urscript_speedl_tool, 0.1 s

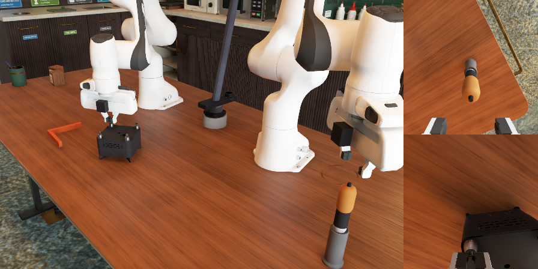R -313 499 1167, 0 100 0, 95 0 -31, 9. L 306 350 619, 0 100 0, 18 0 -98, 54. Camera 1368, 1 43 90, 100 -1 0

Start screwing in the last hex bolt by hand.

speedl(in_tool([0.000, 0.000, 0.005, 0.01, -0.01, 1.40]), a=5) # right
rq_move(232) # right
speedl(in_tool([0.000, 0.000, 0.000, 0.00, 0.00, 0.00]), a=5) # left
rq_move(84) # left
